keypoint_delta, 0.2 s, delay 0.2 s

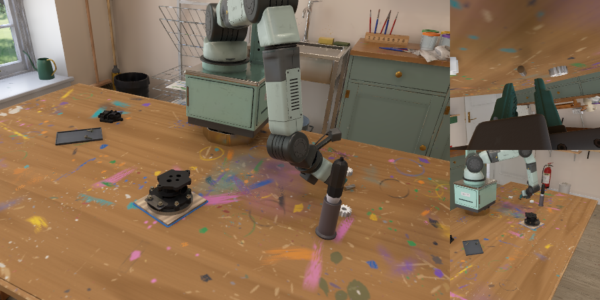R 315 498 797, 72 60 36, -45 0 89, 26. Camera 545, 2 47 88, 100 -3 0

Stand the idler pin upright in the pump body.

R537507511493508502491508501
